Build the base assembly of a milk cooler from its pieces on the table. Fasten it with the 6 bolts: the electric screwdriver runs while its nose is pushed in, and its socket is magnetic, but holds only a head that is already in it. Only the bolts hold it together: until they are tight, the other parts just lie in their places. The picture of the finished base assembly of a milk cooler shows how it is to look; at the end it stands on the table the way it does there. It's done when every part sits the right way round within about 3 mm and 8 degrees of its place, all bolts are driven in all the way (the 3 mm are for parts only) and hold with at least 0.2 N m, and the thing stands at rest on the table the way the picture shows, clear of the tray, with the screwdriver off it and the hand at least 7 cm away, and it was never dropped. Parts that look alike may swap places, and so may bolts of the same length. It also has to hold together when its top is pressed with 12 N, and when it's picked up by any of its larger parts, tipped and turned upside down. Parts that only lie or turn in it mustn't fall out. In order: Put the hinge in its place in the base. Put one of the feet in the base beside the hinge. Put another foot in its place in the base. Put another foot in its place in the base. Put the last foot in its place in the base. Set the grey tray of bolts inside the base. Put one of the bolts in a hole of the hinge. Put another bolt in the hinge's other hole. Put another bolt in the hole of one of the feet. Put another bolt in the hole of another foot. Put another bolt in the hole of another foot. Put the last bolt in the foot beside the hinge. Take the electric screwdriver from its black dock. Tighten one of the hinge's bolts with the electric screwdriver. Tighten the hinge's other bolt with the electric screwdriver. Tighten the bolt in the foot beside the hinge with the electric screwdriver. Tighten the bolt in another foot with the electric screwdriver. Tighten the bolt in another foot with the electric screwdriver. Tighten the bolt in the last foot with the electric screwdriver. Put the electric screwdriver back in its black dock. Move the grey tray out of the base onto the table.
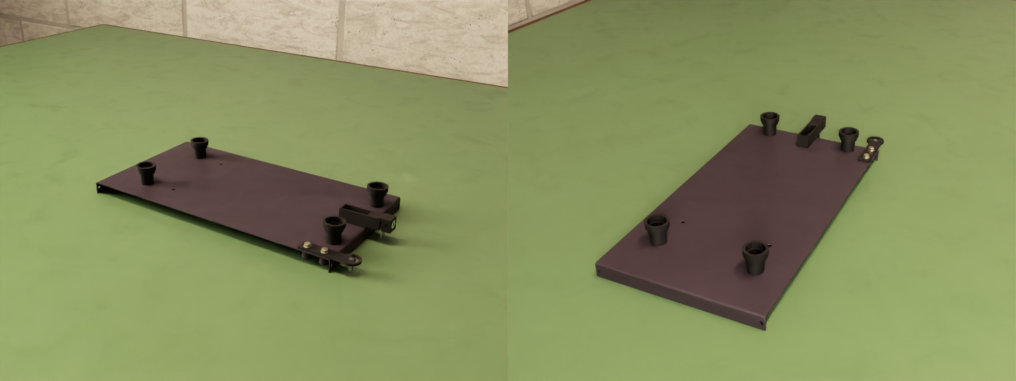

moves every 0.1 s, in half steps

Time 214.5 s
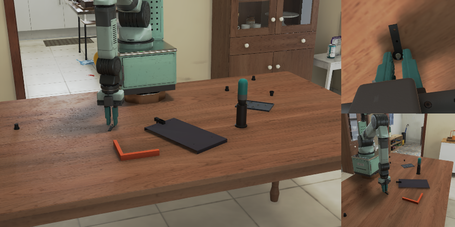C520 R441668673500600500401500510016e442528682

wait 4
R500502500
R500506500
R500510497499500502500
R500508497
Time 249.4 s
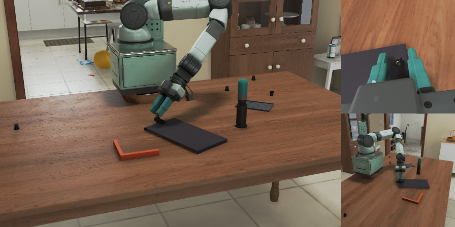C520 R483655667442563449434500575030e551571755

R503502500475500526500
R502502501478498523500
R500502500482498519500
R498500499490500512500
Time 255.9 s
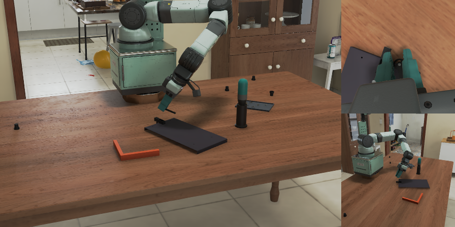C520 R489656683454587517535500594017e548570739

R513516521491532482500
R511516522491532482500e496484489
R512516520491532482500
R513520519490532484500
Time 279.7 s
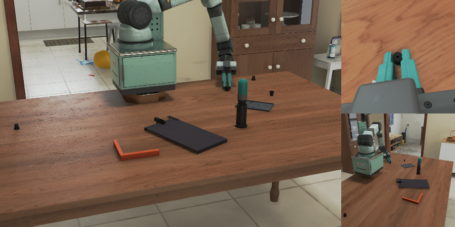C520 R564667785499571429400500502013e533553808

R499482494508504499500e505472478
R501472483516508500500
R501470467524514499500
R502470447528518497500
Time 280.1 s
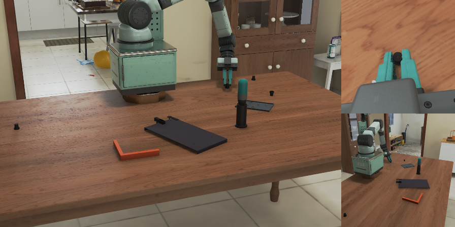C520 R564662781495578438400500508013e534544800

R502472429531520497500
R498476418532520496500
R494478410531520494500
R491482404529518493500
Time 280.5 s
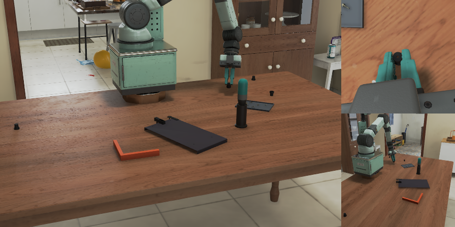C520 R563657764491590458403500523013e536530779

R485488405526516493500e495460381
R482490399526516493500
R475492404525516492500
R471492403523516491500
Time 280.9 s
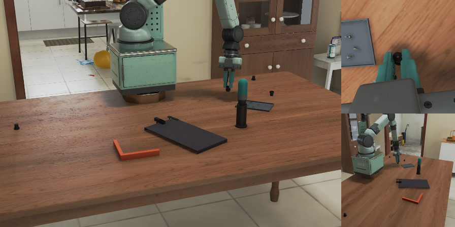C520 R560655746492597475405500533013e533522754

R468496404522514492500
R465498401522514492500
R461500403520514491500
R459500406520514491500
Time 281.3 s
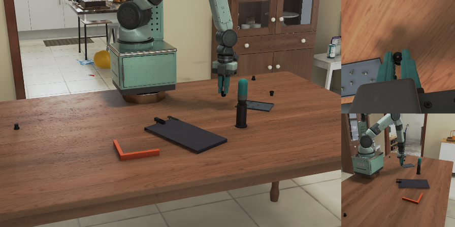C520 R551654722497600494410500544013e524519727

R454500408520514491500
R455500410520514488500
R453500412519514487500
R449500414520514488500e374528382
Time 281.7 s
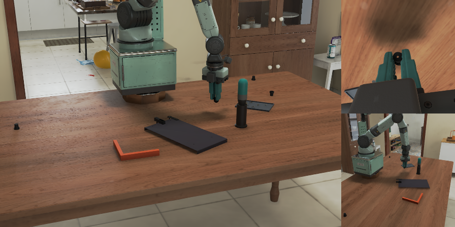C520 R543654705504600507414500552013e505521700

R445500413520514488500
R439500413520514485500
R435502415520516485500
R433504418520516485500e346558438
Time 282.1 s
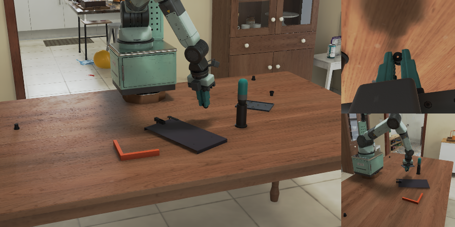C520 R529654685517596522421500561013e474530680

R432506423520516483500
R429508428521518481500
R430512434522520479500
R430518440522520477500
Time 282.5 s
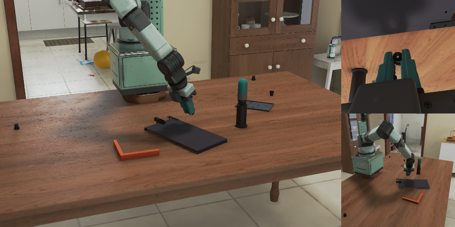C520 R514655669533588533430500571013e444544673

R433524447522520477500
R442526457520518475500
R457526470519518477500e418590515
R470526480515516482500
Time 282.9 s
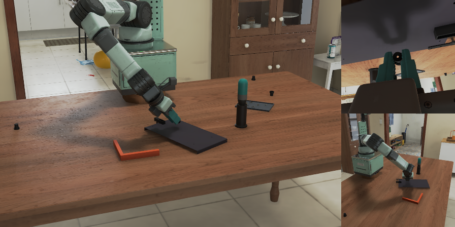C520 R501661660553575540440500580013e422563675

R486524491509510486500
R497518497504504493500
R502508501501502498500
hold
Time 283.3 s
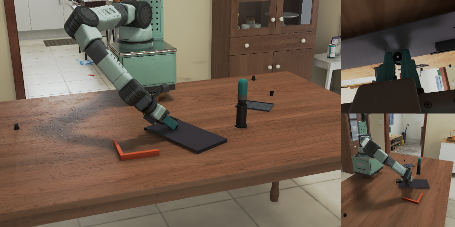C520 R500664659560569540444500583013e418571677

hold
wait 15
R500500500500500500516
hold
hold
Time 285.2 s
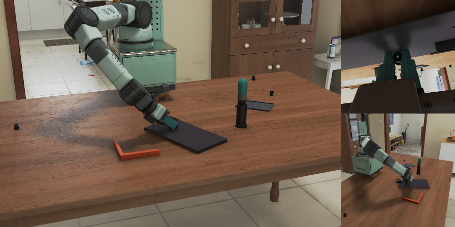C520 R500664659559570540444500583019e418571677

hold
hold
hold
R499500502497500503500
R499500502494500511500
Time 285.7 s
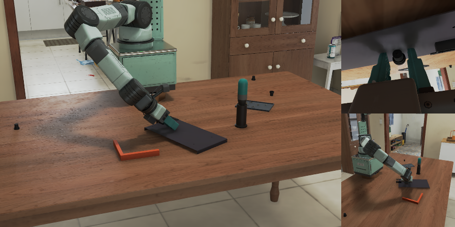C520 R500664659559570540444500583029e418570676

R499498502487500518500
R500498500484500526500
R500498500481500529500
R500500500479500532500
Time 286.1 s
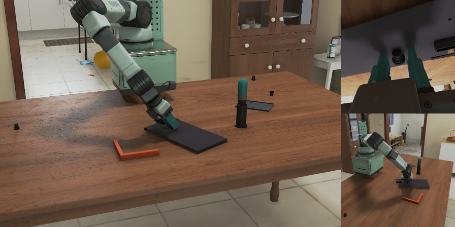C520 R500664659546583531444499583029e427557675

R500500500479500532500
R502498501480500530500
R500498500479500532500
R500498500479500532500
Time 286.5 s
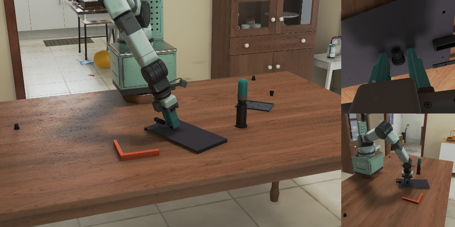C520 R500664660525595517445499583029e448540674

R500498500479500532500
R500498500479498532500
R500500500479498532500
R500502500479500532500
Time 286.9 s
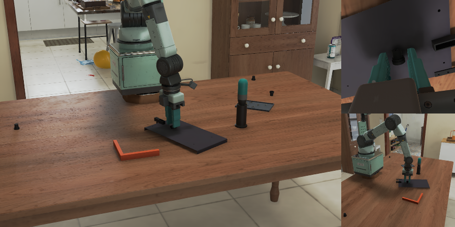C520 R500664659502600502444499583029e476530681

R500500500479500532500e637490554
R500498500479500532500
R498500499479500532500
R500502500479500532500
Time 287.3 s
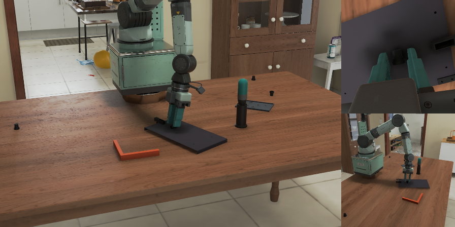C520 R500664659479597487445499583029e504530693

R500502500479500532500
R500502500479500532500
R502500501478498533500
R502500501479498532500
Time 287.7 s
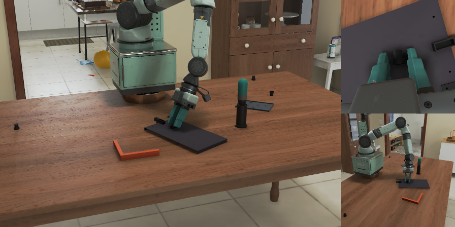C520 R500664659458586472444500583029e527538709

R502502501480500527500
R500502500484500523500
R500500500490500515500
hold
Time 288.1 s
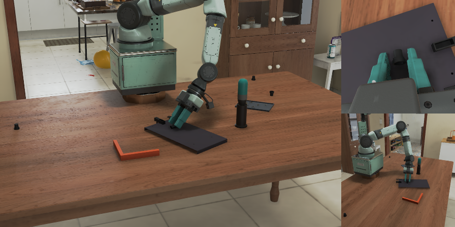C520 R500664659445575463444500583029e537548719

hold
hold
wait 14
R497500500
R496502499500498500471
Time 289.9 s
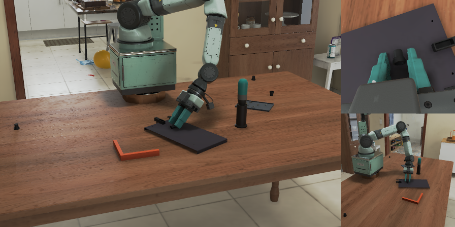C520 R500664659444574463444500583029e537548719

hold
hold
hold
hold
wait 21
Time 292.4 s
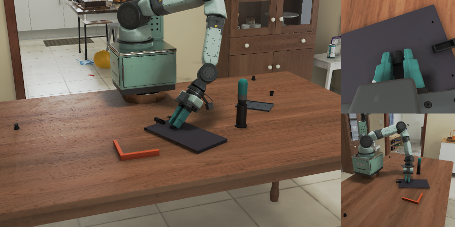C520 R500664659445574462444500583020e538549720

R500494500501502498500
R499482502505502494500
R497478503510504485500
R498482506515506479500
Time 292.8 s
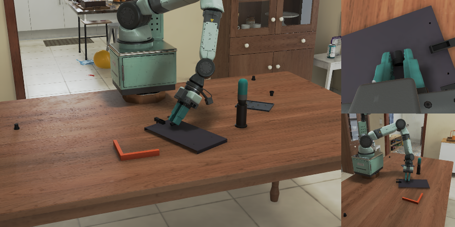C520 R499661660450580467446500584020e534543717

R497484510519508474500e428432440
R496484515519510471500
R497488519517510470500
R496490520518510468500
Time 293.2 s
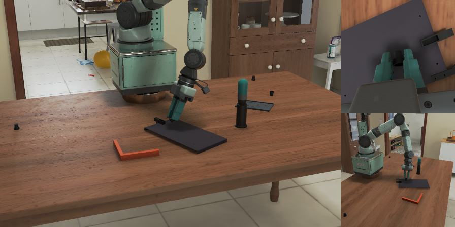C520 R499658663466592482451500587020e518529706

R496492520518510468500
R496496520518508468500
R496498523518508468500
R497498526518510468500
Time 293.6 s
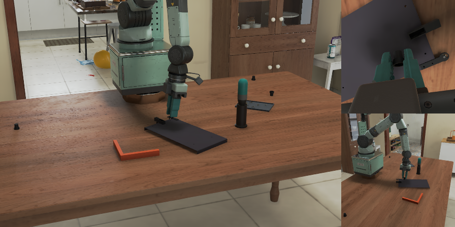C520 R498657668488599495457499590020e497522694

R497498526516510469500
R494500526515510466500
R495502525515508466500
R495502525515508466500
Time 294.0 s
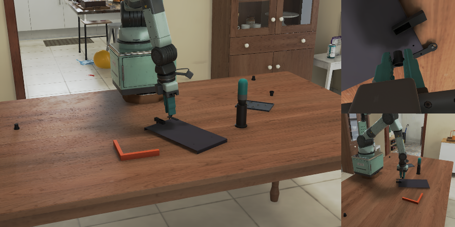C520 R497657673512599506463499593020e471521686

R498504524514508467500
R495506522514510467500
R496510520512510466500
R496512520512510466500
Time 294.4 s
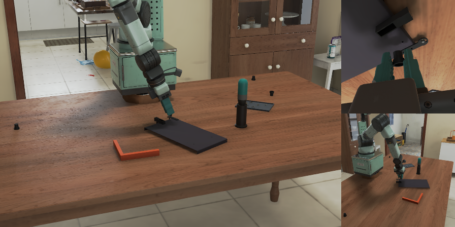C520 R497658678536592513469498595020e443530680

R497514516511508468500
R497516510511508468500
R498518506508506475500e397584511
R499522504503504484500
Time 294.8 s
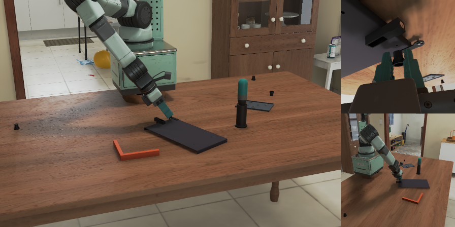C520 R496662680555582517473498596020e418547681

R502518501
R500508500
hold
hold
hold
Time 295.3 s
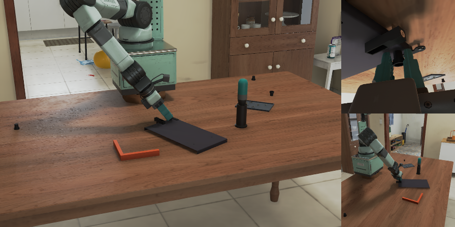C520 R496664680556581516474499596020e415551682

hold
hold
R500500500501500498500
hold
hold
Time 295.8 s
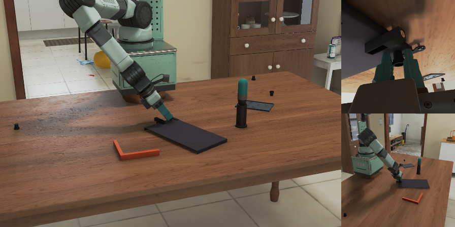C520 R496664680557581517474498596020e414552682

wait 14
R502502501
R502504501
R500504500
hold
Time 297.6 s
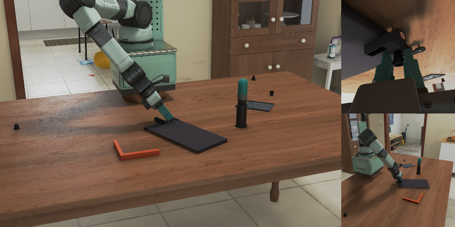C520 R496664680557581517474498596020e414552682

R500502500
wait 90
R500502500500500500515
R500502500500500500511
hold
hold
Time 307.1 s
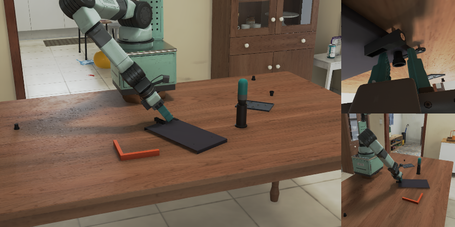C520 R496665680557580517474498596034e414553682

R500496500499500502500
R498482499499502504500
R495470493498506509500
R484466479496510517500
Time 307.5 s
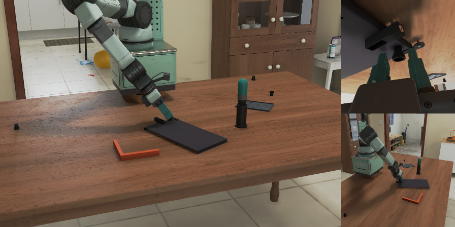C520 R496661679554583515476498597031e417547682

R468470466495514527500
R454474452494518532500
R442476439494520532500
R430480434496518530500
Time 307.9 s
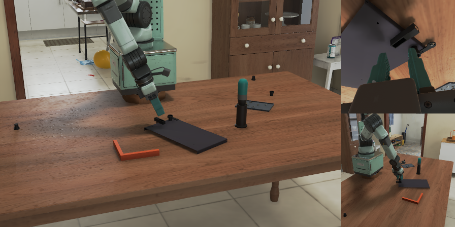C520 R486655670537593506489498599031e431529685

R420484436496516530500
R414490441497514529500
R407494446500514526500e518484507
R402496452501514524500
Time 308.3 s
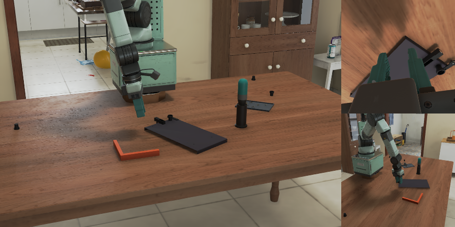C520 R468653657518598501500499600031e438522687

R400496458501512524500
R402498465501512524500e503500500
R398498470501512521500
R395498476501512521500
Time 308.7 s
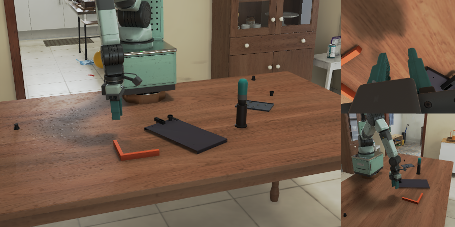C520 R449652650503600501509498600031e437522687

R393498482502510523500
R397500487503510521500
R391502490502510520500
R390502497502510520500
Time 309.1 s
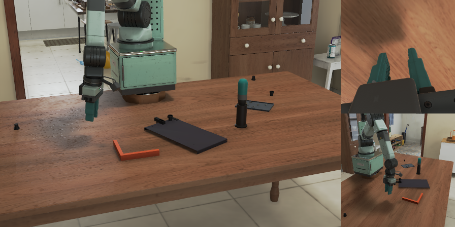C520 R423652646486599504518499598031e436524686

R394502503503510518500e481516495
R390504507505512519500
R393506513505512519500
R397504518503510521500
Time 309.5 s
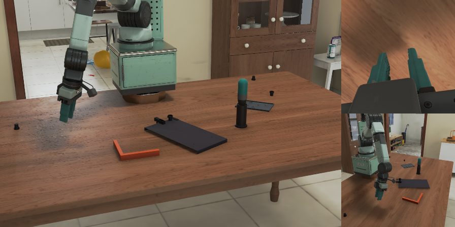C520 R400653648473596509527499596031e432528684

R398504522506510521500e486524491
R399506528506510521500
R398510535506512521500
R397512539506512524500
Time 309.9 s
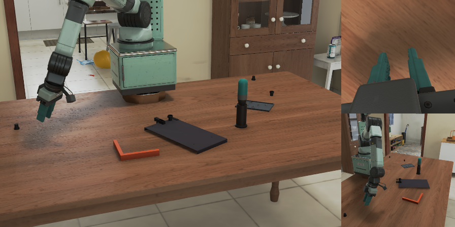C520 R377654654460591515535499594031e429534682

R401514540508512522500
R407518543509514523500
R415524546511516527500e494562476
R427528544513516529500
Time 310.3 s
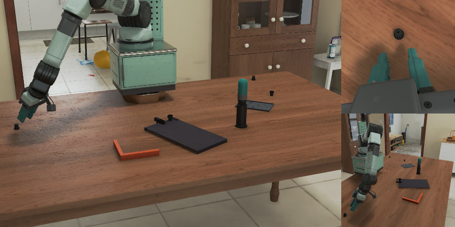C520 R357658663447581527545500590031e427545678

R442530535512514526500
R468534520509510518500
R491534505505504509500
R500522500
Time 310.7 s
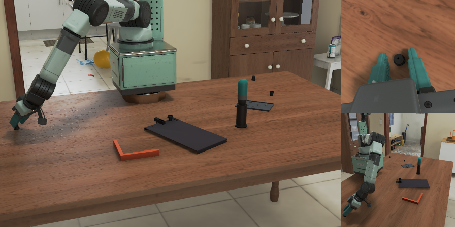C520 R349665668440571536551500586031e427559674

R500508500
hold
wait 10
R500502500500502500500
R501506498
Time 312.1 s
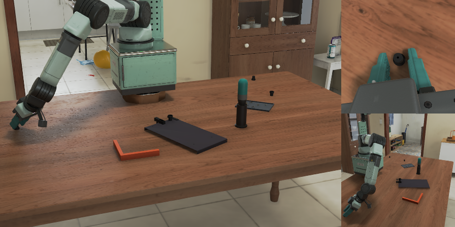C520 R349666668440571536552500586031e427560674

R501508498
hold
hold
R500500500500500500470
hold
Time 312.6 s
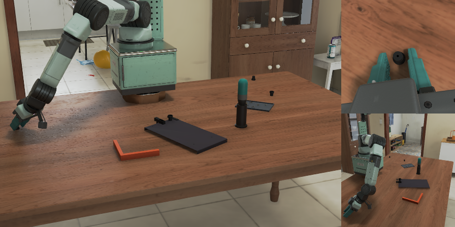C520 R349667668440571537552500585031e427561673

hold
hold
hold
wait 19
R500496500
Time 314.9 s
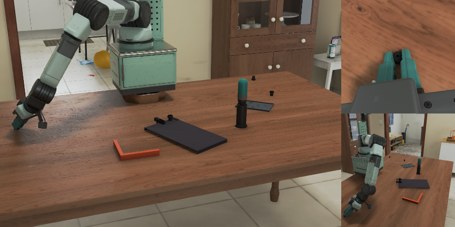C520 R349667668440571537552500585013e427561673

R501484498497500495500
R505474497493500486500
R514472496487500479500
R525476492483500470500
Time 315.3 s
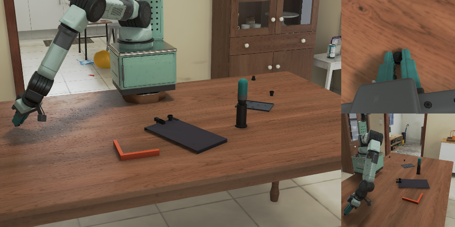C520 R351663667446578533552500586013e424552677

R532478490481500469500
R537480487480500468500
R545484483481500466500
R549488481481500466500
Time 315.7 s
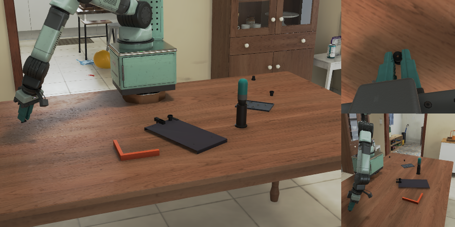C520 R359659665466592521552500586013e414539687

R555492478481500466500
R558496478481500466500
R560498477481502466500
R562500479481502466500
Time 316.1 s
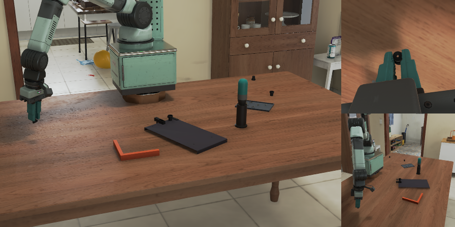C520 R371657660489599507552500586013e405534697

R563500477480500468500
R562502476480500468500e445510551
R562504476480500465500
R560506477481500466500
